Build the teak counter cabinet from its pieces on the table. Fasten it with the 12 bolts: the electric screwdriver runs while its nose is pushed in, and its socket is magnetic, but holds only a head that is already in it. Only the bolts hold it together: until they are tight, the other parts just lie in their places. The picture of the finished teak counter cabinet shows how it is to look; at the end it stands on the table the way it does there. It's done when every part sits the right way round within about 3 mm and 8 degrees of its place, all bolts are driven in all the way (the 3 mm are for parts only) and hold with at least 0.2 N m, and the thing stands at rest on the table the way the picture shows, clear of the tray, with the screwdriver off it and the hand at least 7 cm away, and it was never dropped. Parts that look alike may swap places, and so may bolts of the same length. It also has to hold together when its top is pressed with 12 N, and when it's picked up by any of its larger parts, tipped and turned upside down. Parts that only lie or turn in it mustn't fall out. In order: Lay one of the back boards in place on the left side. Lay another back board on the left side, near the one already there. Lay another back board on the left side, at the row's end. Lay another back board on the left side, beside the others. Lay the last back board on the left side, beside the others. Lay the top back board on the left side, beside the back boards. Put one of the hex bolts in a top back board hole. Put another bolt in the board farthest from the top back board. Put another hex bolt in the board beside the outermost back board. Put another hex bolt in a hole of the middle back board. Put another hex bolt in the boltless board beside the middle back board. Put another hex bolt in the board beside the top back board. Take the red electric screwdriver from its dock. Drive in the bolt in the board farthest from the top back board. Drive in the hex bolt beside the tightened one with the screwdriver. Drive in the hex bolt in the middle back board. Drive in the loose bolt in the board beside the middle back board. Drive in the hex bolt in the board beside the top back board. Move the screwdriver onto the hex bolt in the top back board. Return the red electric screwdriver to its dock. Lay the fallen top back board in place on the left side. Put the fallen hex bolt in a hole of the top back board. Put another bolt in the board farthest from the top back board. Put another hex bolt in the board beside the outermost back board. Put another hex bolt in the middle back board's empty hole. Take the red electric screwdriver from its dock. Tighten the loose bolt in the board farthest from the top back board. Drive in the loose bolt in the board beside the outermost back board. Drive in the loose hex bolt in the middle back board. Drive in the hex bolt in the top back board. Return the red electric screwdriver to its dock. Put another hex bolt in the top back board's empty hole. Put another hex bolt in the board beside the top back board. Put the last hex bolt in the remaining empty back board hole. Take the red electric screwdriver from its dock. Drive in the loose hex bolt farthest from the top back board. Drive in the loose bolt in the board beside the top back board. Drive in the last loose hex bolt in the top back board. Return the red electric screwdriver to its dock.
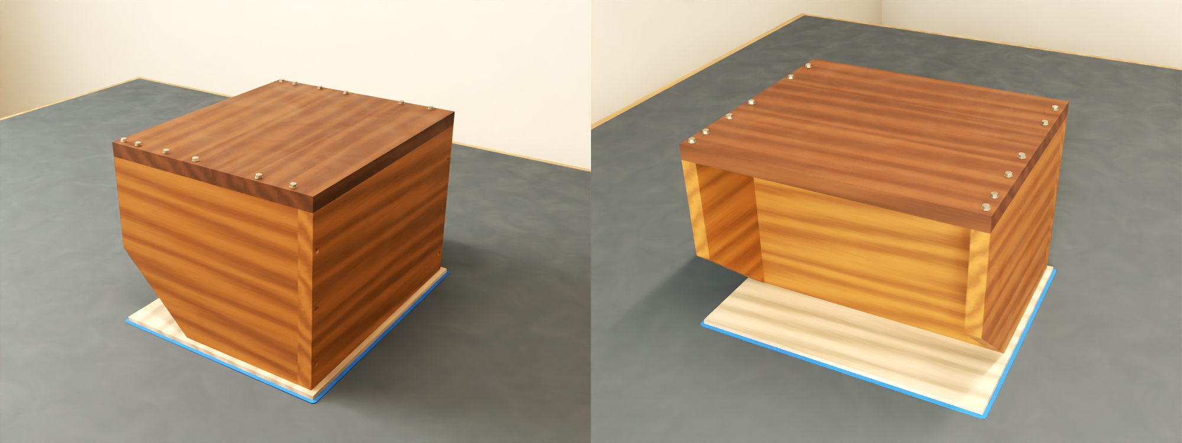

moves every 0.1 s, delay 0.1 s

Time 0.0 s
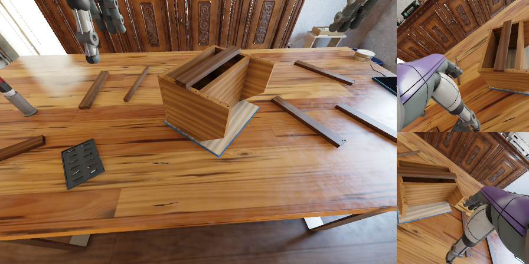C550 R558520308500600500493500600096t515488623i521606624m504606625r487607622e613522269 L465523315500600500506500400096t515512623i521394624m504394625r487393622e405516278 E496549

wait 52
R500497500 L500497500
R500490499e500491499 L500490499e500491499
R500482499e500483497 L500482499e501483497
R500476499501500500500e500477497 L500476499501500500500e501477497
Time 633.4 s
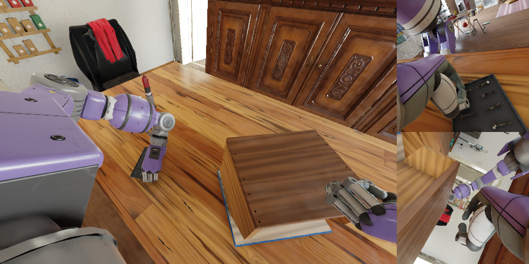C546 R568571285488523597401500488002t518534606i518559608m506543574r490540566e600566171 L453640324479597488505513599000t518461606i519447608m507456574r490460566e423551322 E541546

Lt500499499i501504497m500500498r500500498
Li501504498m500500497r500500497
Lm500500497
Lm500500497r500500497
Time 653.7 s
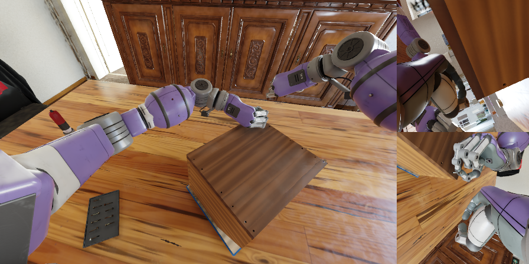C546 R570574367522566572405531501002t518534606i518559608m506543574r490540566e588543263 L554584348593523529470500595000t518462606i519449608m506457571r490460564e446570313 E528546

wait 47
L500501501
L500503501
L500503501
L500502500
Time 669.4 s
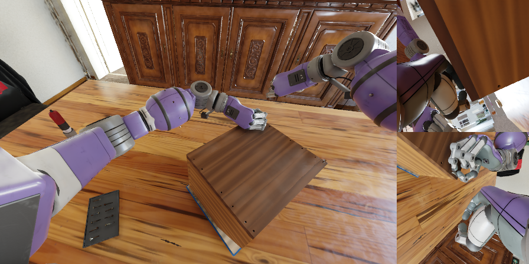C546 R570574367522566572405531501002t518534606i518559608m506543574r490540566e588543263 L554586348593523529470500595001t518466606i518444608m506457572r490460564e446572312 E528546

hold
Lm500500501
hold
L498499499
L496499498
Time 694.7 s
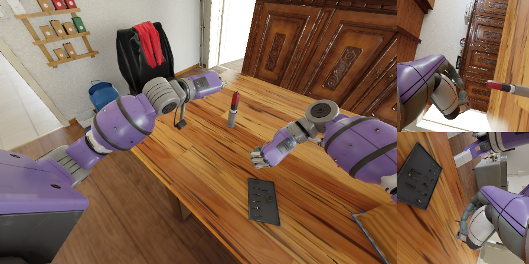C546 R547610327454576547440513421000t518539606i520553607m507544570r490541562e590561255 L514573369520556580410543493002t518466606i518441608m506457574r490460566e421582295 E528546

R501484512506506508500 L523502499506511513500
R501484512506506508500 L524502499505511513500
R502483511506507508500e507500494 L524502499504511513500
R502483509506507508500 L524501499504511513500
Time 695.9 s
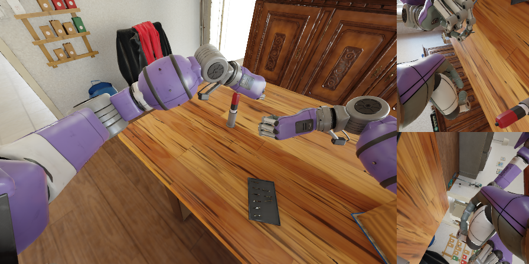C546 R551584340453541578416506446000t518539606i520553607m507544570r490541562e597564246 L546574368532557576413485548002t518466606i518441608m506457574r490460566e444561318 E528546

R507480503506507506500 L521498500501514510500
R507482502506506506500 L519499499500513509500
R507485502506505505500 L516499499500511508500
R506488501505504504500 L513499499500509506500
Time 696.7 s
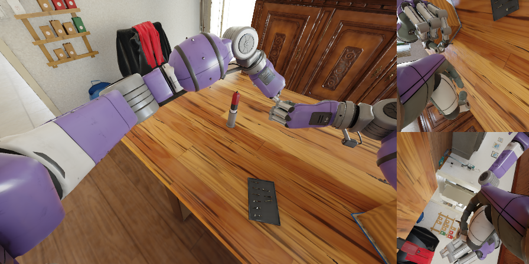C546 R556571342461524589409500459000t518539606i520553607m507544570r490541562e600567239 L559573367541564565437468571002t518466606i518441608m506457574r490460566e463551321 E528546

R500499500
hold
hold
hold
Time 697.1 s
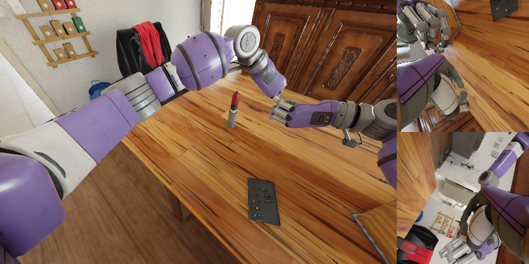C546 R556571342461523589409500460000t518539606i520553607m507544570r490541562e600567239 L560573367541564565438468571002t518466606i518441608m506457574r490460566e465551321 E528546

hold
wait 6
B501499499
B503496496
B506492491
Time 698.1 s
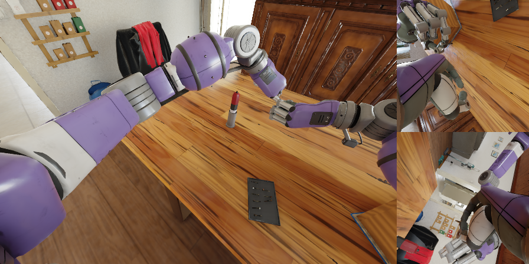C546 R557571342461523589409500460000t518539606i520553607m507544570r490541562e600567239 L560573367541564565437468571002t518466606i518441608m506457574r490460566e465551321 E528546

L502501500 B509487486
B512482481
B515478477
B517475474
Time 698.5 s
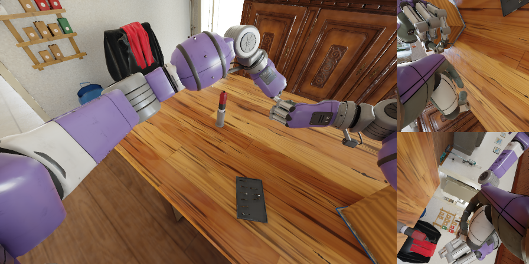C546 R557571342461523589409500460000t518539606i520553607m507544570r490541562e599567240 L560573367541564565438468571002t518466606i518441608m506457574r490460566e463551321 E528546

B519472471
B521469467
B522467465
B524465463
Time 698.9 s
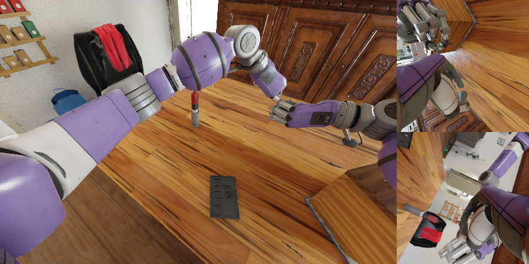C546 R556571342461523589409500460000t518539606i520553607m507544570r490541562e598567240 L560574367541564565438468571002t518466606i518441608m506457574r490460566e461551321 E528546

B525463460
B525462460
B526462460
B526461459
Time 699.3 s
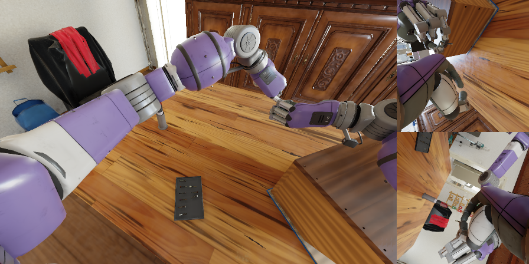C546 R556571342461523589409500460000t518539606i520553607m507544570r490541562e597567240 L560574367541564565438468571002t518466606i518441608m506457574r490460566e461551320 E528546

B525462459
B524464462
B524465463
B522467465
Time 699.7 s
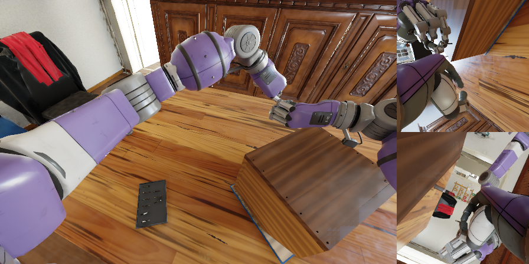C546 R556571342461523589409500459000t518539606i520553607m507544570r490541562e600567239 L560573367541564565437468571002t518466606i518441608m506457574r490460566e465551321 E528546

B520471469
B518473472
B516477475
B513481479
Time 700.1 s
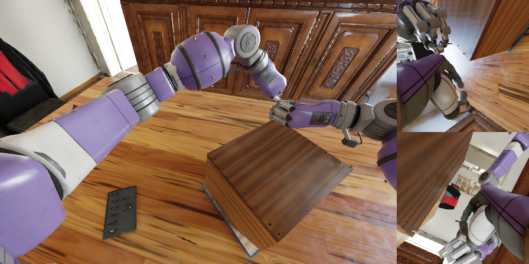C546 R556571342461523589409500459000t518539606i520553607m507544570r490541562e598567240 L560574367541564565437468571002t518466606i518441608m506457574r490460566e462551321 E528546

B511485484
B508490489
B504494494
hold
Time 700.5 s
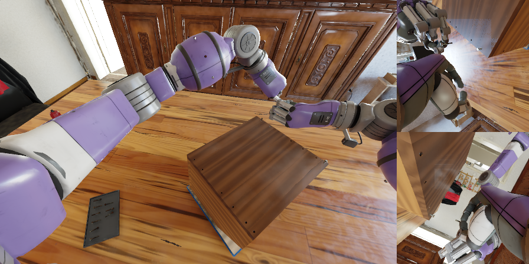C546 R556571342461523589409500459000t518539606i520553607m507544570r490541562e599567239 L560574367541564565438468571002t518466606i518441608m506457574r490460566e464551321 E528546

hold
hold
hold
hold
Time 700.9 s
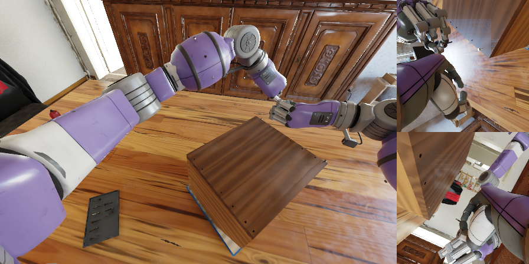C546 R556571342461523589409500459000t518539606i520553607m507544570r490541562e600567239 L560573367541564565437468571002t518466606i518441608m506457574r490460566e465551321 E528546

hold
hold
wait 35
R500501500
R500503500
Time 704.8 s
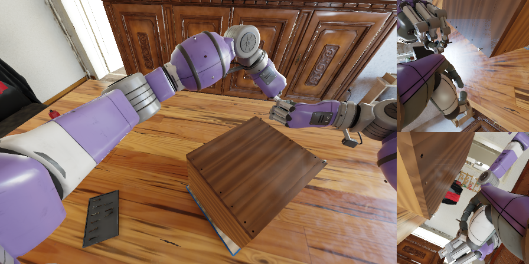C546 R556571342461523589409500460000t518539606i520553607m507544570r490541562e600567239 L560574367541564565438468571002t518466606i518441608m506457574r490460566e465551321 E528546

R500506500m500500501r500500501
R500509500
R501512500
R501513500
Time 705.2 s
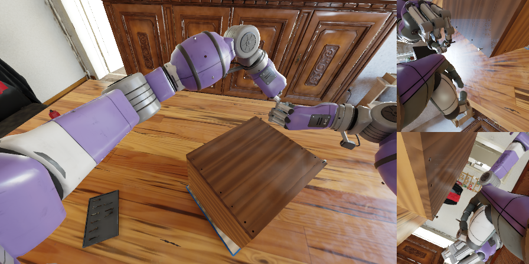C546 R557573342461523589409500460000t518539606i520553607m507544571r490540563e600568239 L560574367541564565438468571002t518466606i518441608m506457574r490460566e465551321 E528546

R501514500
R500515500
R500515500
R501512500
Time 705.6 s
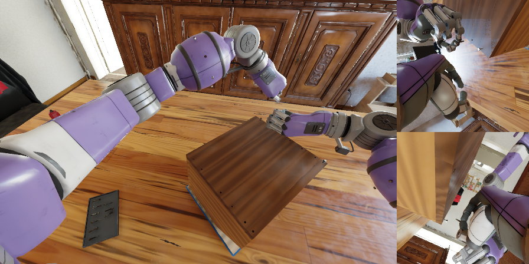C546 R557580342461523589409500459000t518539606i520553607m507544571r490541563e598571238 L560574367541564565438468571002t518466606i518441608m506457574r490460566e465551321 E528546

R501509500
R500506500
hold
hold
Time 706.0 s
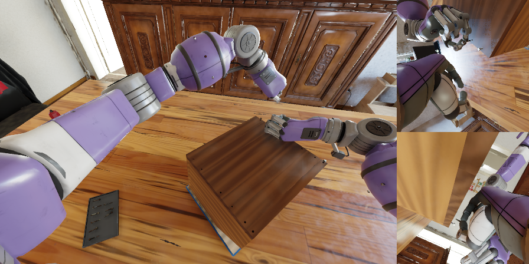C546 R557584342461523589409500459000t518539606i520553607m507544571r490541563e597573238 L560573367541564565438468571002t518466606i518441608m506457574r490460566e465551321 E528546

hold
hold
hold
hold
hold
Rm500500501
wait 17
R500501500
hold
R499501500
